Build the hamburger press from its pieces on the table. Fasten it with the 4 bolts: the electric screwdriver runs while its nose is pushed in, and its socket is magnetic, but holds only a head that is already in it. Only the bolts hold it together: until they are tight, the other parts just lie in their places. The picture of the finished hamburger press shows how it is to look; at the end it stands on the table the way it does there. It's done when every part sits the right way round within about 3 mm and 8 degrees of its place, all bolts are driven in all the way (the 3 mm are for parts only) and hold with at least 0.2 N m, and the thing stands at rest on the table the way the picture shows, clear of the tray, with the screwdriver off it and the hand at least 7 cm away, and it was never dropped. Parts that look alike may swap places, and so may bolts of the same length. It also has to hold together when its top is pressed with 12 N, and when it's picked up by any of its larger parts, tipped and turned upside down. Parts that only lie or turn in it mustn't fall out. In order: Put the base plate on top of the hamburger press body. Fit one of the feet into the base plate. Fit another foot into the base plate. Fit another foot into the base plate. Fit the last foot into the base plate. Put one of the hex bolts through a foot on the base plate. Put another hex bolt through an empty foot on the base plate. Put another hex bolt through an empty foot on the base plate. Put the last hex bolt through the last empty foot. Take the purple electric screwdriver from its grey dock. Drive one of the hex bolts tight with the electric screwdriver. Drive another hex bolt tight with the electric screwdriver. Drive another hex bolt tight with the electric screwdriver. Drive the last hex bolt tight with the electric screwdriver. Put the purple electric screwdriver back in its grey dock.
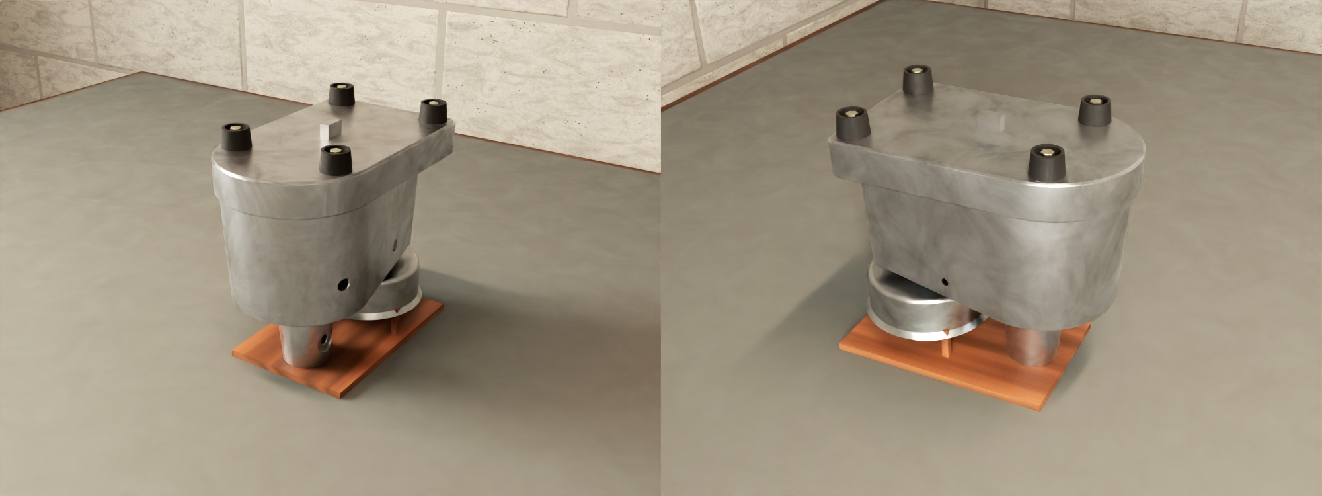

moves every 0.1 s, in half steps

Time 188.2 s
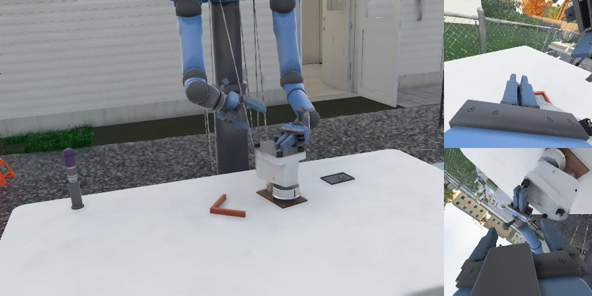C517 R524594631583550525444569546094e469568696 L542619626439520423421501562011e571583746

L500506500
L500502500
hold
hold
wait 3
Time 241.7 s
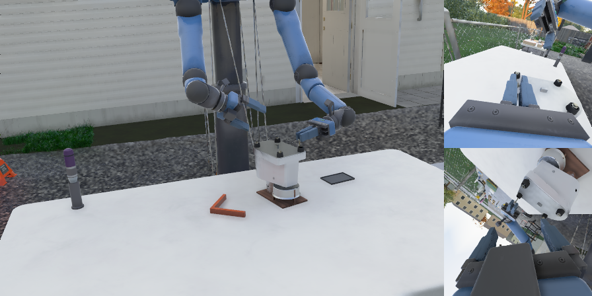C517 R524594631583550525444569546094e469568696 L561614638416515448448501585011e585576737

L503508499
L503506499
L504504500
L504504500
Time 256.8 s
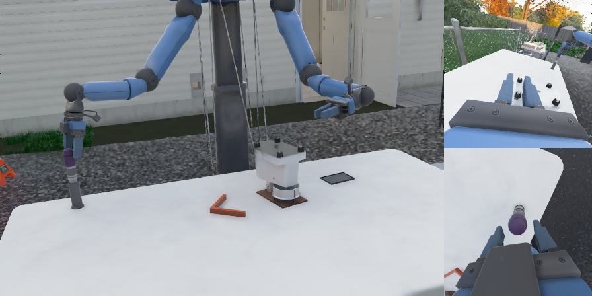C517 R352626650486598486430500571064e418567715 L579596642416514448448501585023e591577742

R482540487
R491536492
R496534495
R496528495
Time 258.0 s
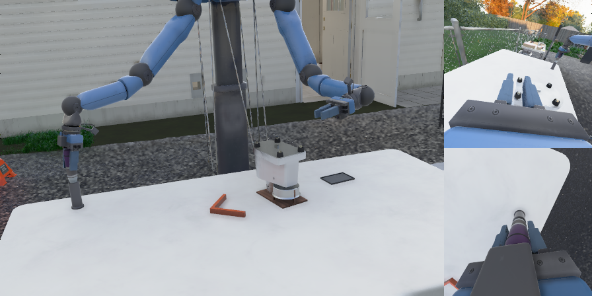C517 R349636648485598486430500572041e414561711 L579596642416514448448501585023e591577742

R500500500500500500460
hold
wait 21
R500488500
R500466500
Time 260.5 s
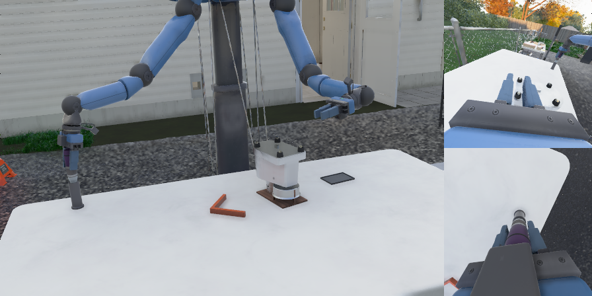C517 R349635648486598486430500572041e414562711 L579596642416515448448501585023e591577742

R500438500
R500414500
R500406500
R500410500
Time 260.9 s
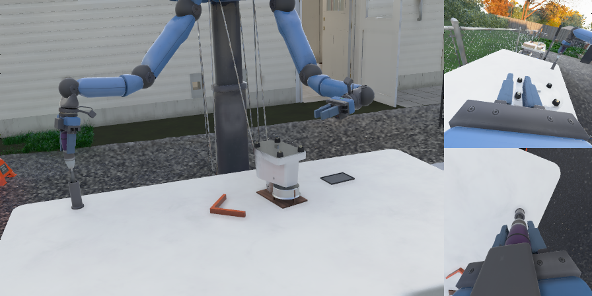C517 R349617648486598486430500572041e415563712 L579596642416514448448501585023e591577742

R505424499
R517440498
R542460499
R573480501501500498500
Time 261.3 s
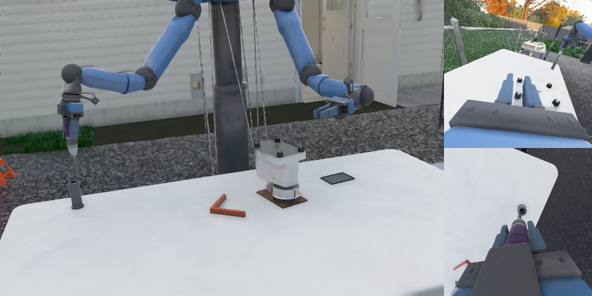C517 R356607647486598486430500572041e418565712 L579596642416515448448501585023e591577742

R596490502
R605492503
R605494503
R604494500
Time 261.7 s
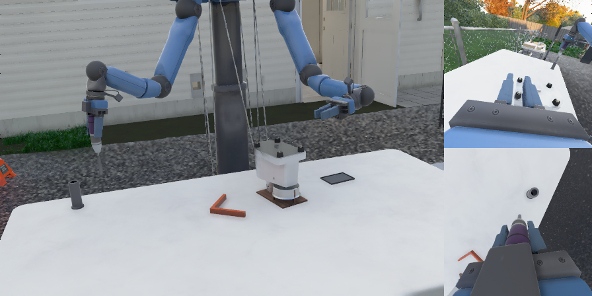C517 R376606648486598486430500572041e431575716 L579596642416514448448501585023e591577742

R605496499
R604498500
R603500502
R606500501
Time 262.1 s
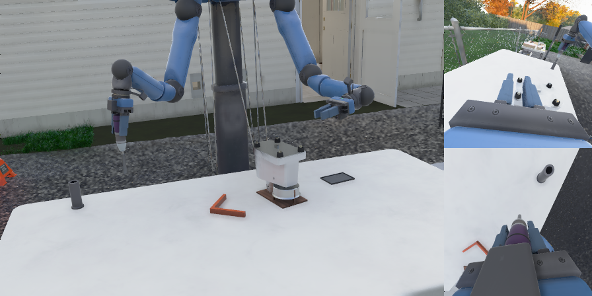C517 R402606648486598486430500572041e442582721 L579596642416515448448501585023e591577742

R598500502
R586498504499500502500
R565498503
R543498502
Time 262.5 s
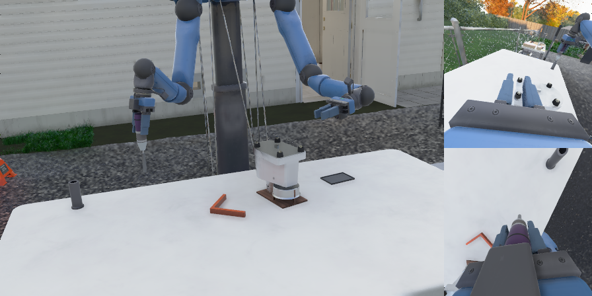C517 R419606649485598486430500572041e451585725 L579596642416514448448501585023e591577742

R524498502
hold
hold
R500496500
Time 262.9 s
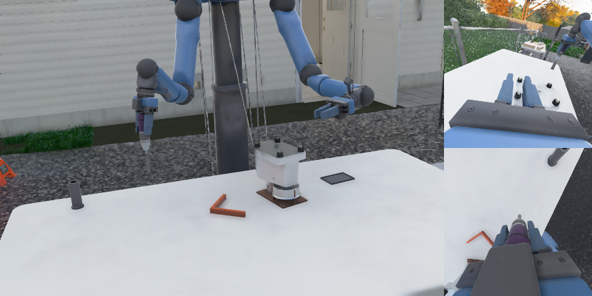C517 R421606649485598486430500572041e452585725 L579596642416514448448501585023e591577742

hold
hold
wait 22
R501488503e500490500 L502490501e500490500
R501472503e500474500 L502474501e500474500
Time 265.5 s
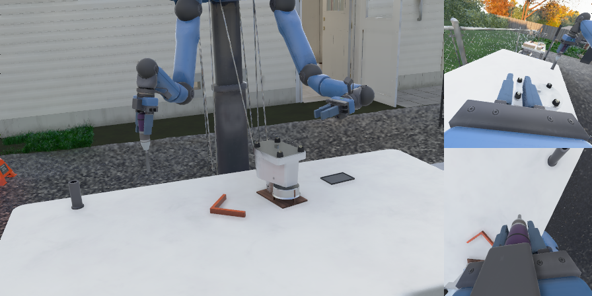C517 R421605649485598486430500572041e452585725 L579595642416514448448501585023e591577742

R500456500e500460500 L501460503e500460500
R500450500e500452500 L499452502e500452500
R501452503e499454502 L499454502e500452500
R501462503e501462503 L499464502e500460500
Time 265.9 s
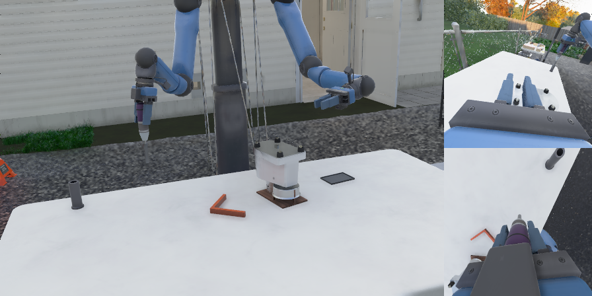C517 R421596649485598486430500572041e452575725 L579586642416514448448501585023e591567742

R500478500 L501480503
L502494501
hold
hold
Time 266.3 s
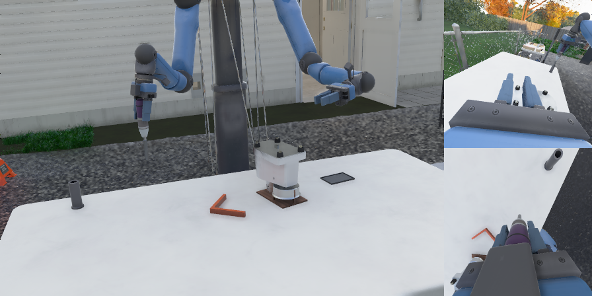C517 R421594649485598486430500572041e452573725 L579583642416515448448501585023e591565742

R501494503
hold
R501496503
hold
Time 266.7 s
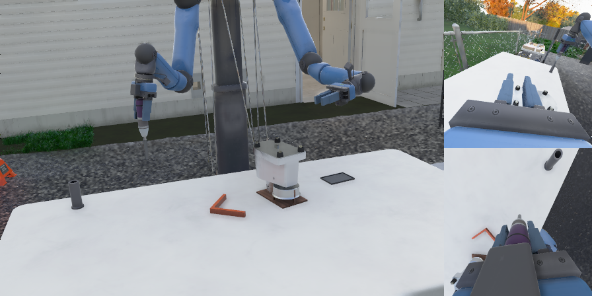C517 R421593649485598486430500572041e452573725 L579583642416514448448501585023e591565742

hold
hold
hold
hold
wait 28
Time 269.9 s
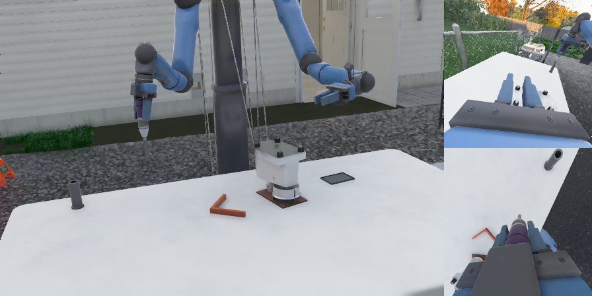C517 R421593649485598486430500572041e452573725 L579583642416514448448501585023e591565742

B498501500
B492505500
B481512500
B470519500
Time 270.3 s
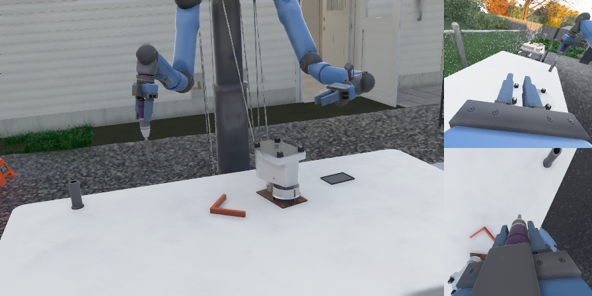C517 R423595653485598487430499572041e454573729 L581584646416515448448500585023e593565746

B464522500
B465522500
B471518501
B482511500
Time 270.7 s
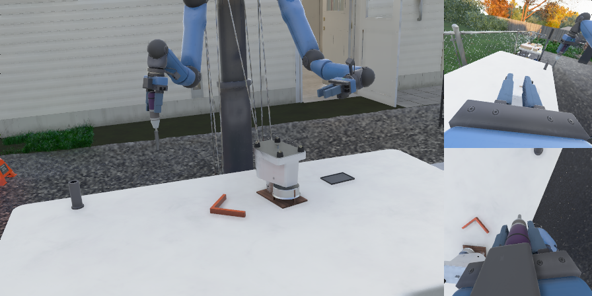C517 R429592674485598485430500571041e459573746 L587582667416514448447501585023e598565763

L496508484503500499500
hold
hold
hold
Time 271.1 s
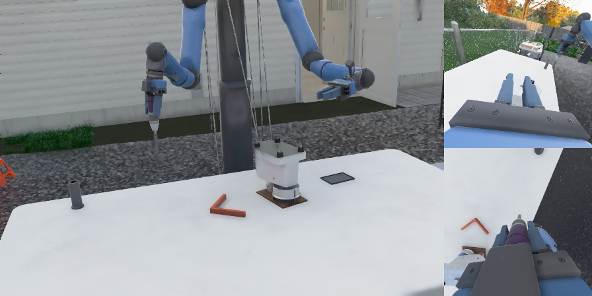C517 R428594670485598486430499572041e459573748 L586584663416515448448500585023e598565764

hold
hold
hold
hold
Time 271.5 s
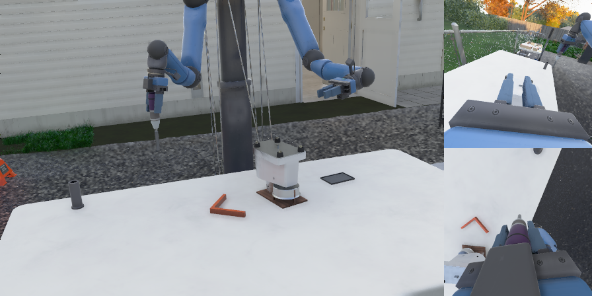C517 R429593673485598485430500572041e459573748 L587583666416514448448501585023e598565765

hold
hold
hold
hold
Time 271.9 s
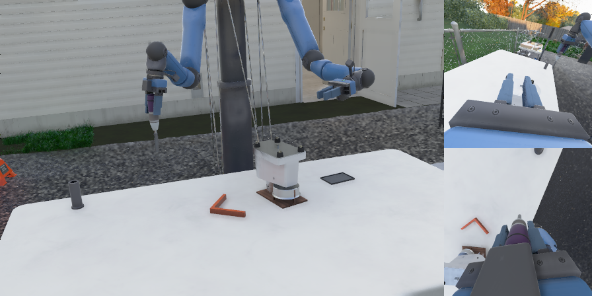C517 R428594671485598486430500572041e459573748 L586584664416515448448500585023e598565764

hold
hold
hold
hold
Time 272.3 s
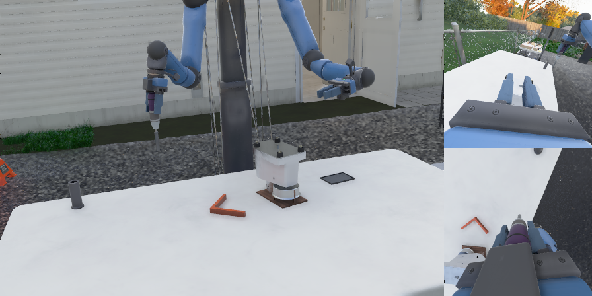C517 R428593672485598486430500572041e459573748 L586583665416515448448500585023e598565765

hold
hold
hold
hold
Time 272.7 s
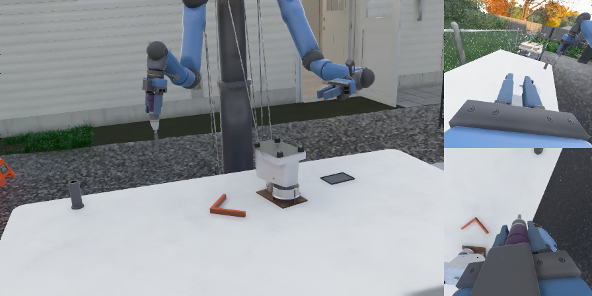C517 R428593672485598486430500572041e459573748 L586583664416515448448500585023e598565765

hold
hold
hold
hold
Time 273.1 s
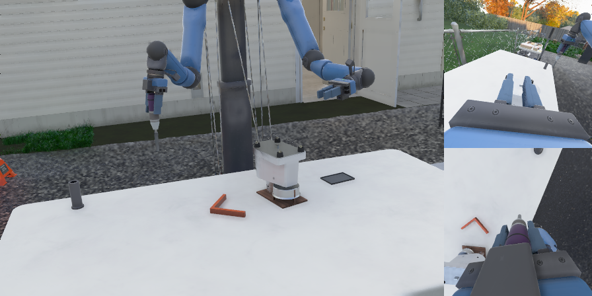C517 R428593672485598486430500572041e459573748 L586583665416515448448500585023e598565765

hold
hold
hold
hold
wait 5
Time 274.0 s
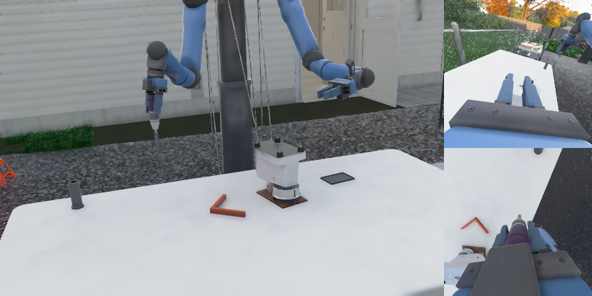C517 R428593672485598486430500572041e459573748 L586583665416515448448500585023e598565765

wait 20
R502496501
R515492497500494500500
R535488495497488501500
R560486489496480502500
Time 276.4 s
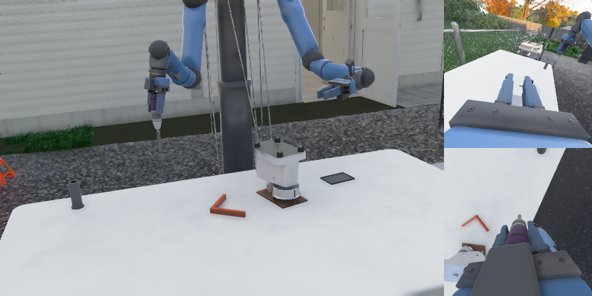C517 R432592671486598485427500568041e460573748 L586583665416515448448500585023e598565765

R582482483496474502500
R593480480495470501500
R594478481495468501500
R596480482496466500500
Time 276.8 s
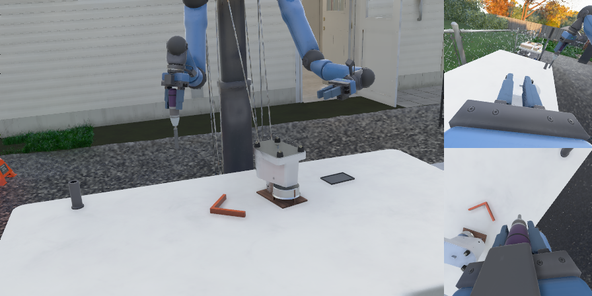C517 R451589667488597478414501550041e466573748 L586583665416515448448500585023e598565765

R594478481496466500500
R594478481496468500500
R596480482497468501500
R597478485496466502500
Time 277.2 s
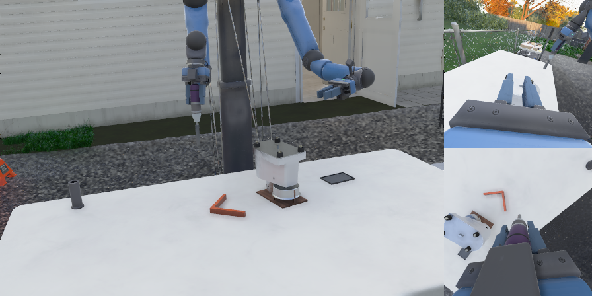C517 R470585663493596473405501530041e472572745 L586583665416515448448500585023e598565765

R599476486497466501500
R599478486500466500500
R599480486500466500500
R598484487500466500500
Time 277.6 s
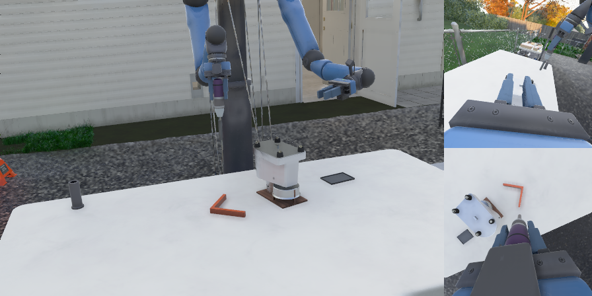C517 R495581659500596472400500500041e480570741 L586583665416515448448500585023e598565765

R597484489502466501500
R596482491503466502500
R595484493506464501500
R585488494508466502500
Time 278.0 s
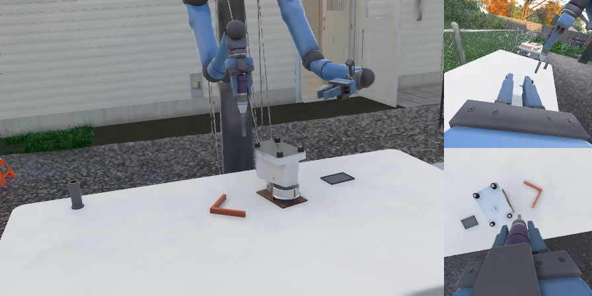C517 R516578657506597476404499473041e489565734 L586583665416515448448500585023e598565765

R568494495508472502500
R542504499506482501500
R517514503503492499500
R503510502
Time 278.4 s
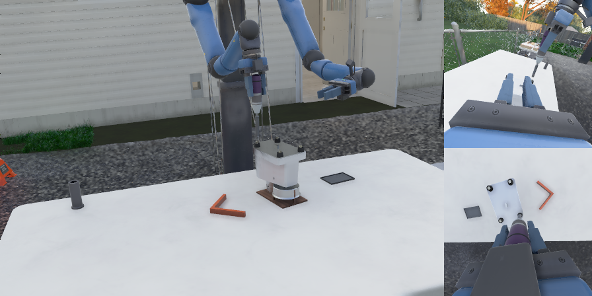C517 R527580656508598481409500459041e493561731 L587583664416515448448500585023e598565765

R497502501
hold
R499496502
hold
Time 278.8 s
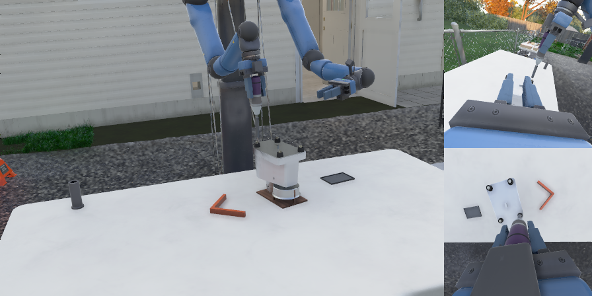C517 R527580656508598481409500459041e493561731 L586583665416515448448500585023e598565765

hold
hold
hold
hold
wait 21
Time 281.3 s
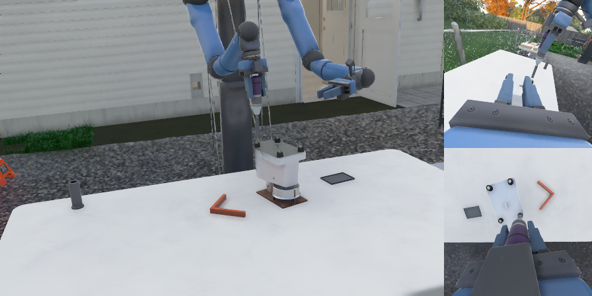C517 R527580656508598481409500459041e493561731 L586583665416515448448500585023e598565765

R497502505
R493510508
R493516508
R497520505
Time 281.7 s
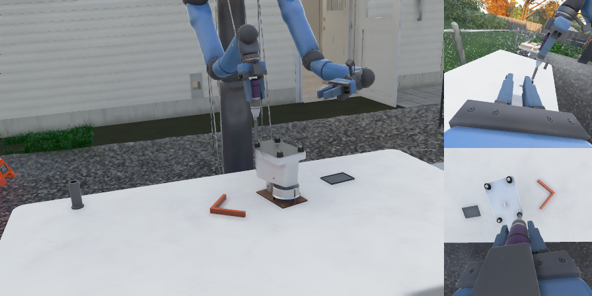C517 R526584657508598481409500459041e492563733 L586583665416515448448500585023e598565765

R499520502
R499520502
R500522504
hold
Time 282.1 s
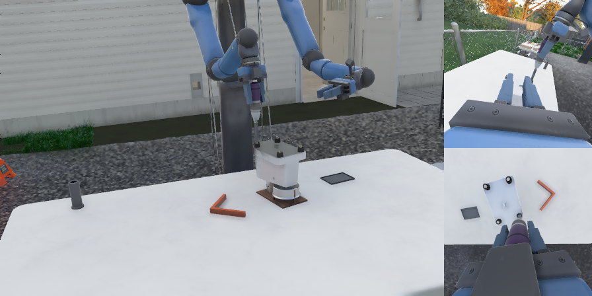C517 R526586657508597479409499459041e491564735 L586583665416515448448501585023e598565765

hold
R499516502
hold
R499518502
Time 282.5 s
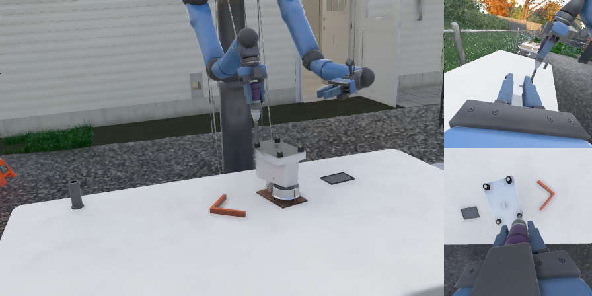C517 R526586657508597479409499459041e491564735 L586583665416515448448500585023e598565765

hold
R501516503
hold
R501516503
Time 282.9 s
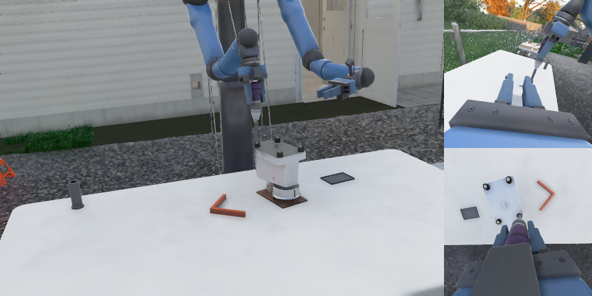C517 R526586657508597479409499459041e492564735 L586583665416515448448500585023e598565765

R502516504
hold
hold
hold
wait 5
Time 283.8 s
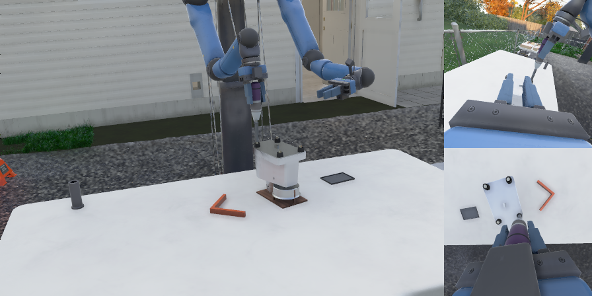C517 R526586657508597479409498460041e492564735 L586583665416515448448500585023e598565765

hold
R501512503
R501502503
R501490503
R501480503
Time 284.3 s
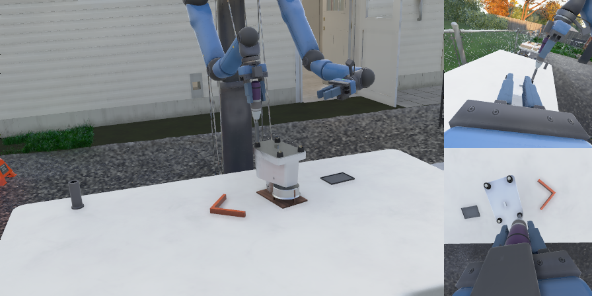C517 R526585657508598481409500459041e492564734 L586583665416515448448500585023e598565765

R500470500
R499472497
R500482496
R501490498
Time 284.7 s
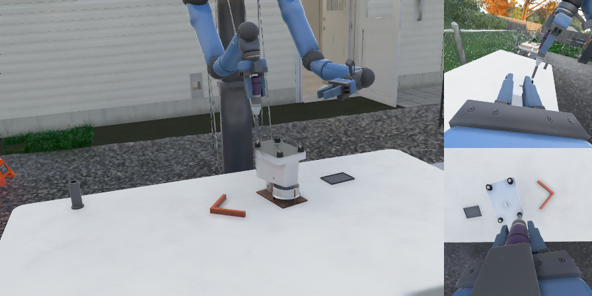C517 R526580657508598481409500459041e493562732 L586583665416515448448500585023e598565765

hold
hold
hold
hold
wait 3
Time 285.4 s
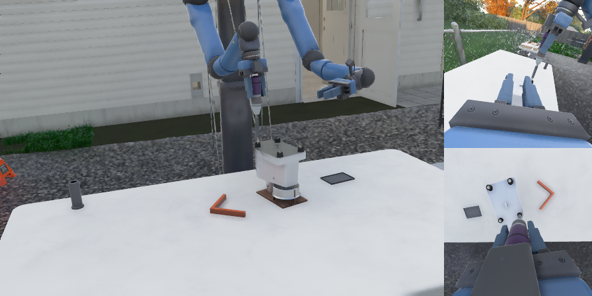C517 R527580656508598481409500459041e493562732 L586583665416515448448500585023e598565765

hold
hold
hold
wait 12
R499500502
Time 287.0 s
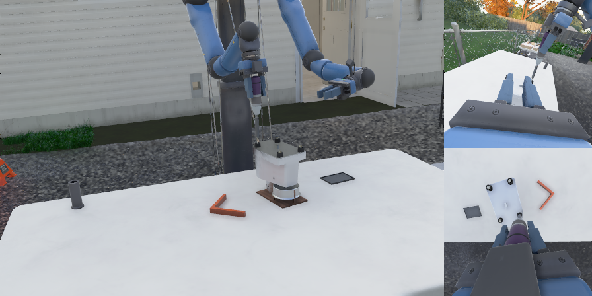C517 R527580656508598481409500459041e493562732 L586583665416515448448500585023e598565765

R500508504
R500516504
R500520504
R500524504
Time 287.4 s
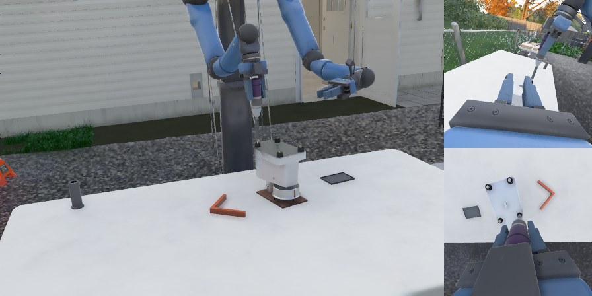C517 R527583657508598480409500459041e492563733 L586583665416515448448500585023e598565765

R499522502
hold
R499512495
R499498497
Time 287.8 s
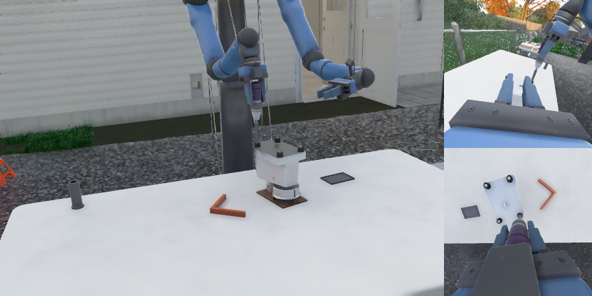C517 R526586657508598482409500459041e492563734 L586583665416515448448500585023e598565765

R500504500
R501506503
R501506503
R500508500
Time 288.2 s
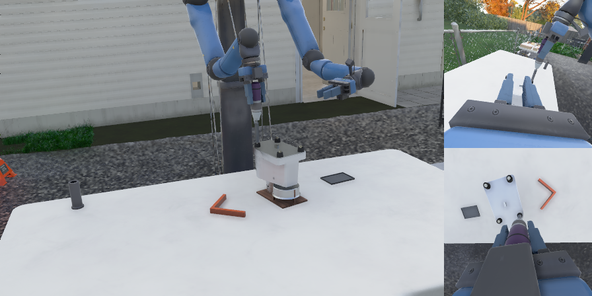C517 R527586657508598481409500459041e492563734 L586583665416515448448501585023e598565765

R499512497
R498512499
R500512500
R499512502
